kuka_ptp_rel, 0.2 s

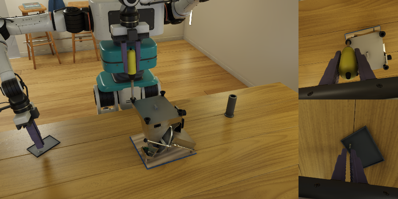R joints 82 91 -112 105 -90 51 106, 355 -454 45, 14 17 -98, -99 9 -13, 9. L joints 119 2 -96 88 -61 87 -95, 371 -62 341, 1 1 -100, -1 100 1, 34. Torso joints 391. Base. Camera 1229 -258 753, -81 25 -53, 30 96 0

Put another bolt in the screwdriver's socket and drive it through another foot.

R: GRIP(9.7)
L: PTP_REL {A1 -0.18, A2 0.01, A3 -0.13, A4 0.17, A5 -0.17, A6 -0.20, A7 0.09}
L: GRIP(23.8)
